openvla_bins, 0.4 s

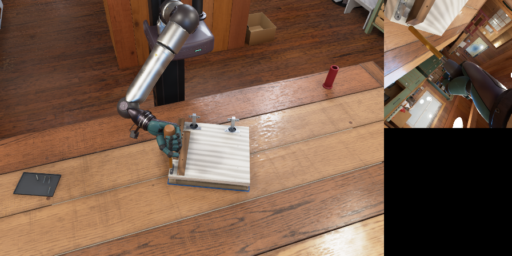R -55 89 1077, 30 75 -59, 92 -6 39, 0, tips 35 63 103, 19 37 69, 5 35 71, -8 28 70, -20 27 69. Base. Camera 1087, 1 -68 -74

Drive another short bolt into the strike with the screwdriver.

128 136 136 128 128 128 0 128 128 128 128 128 128 128 128 128 128 128 128 128 128 128 128 128 128
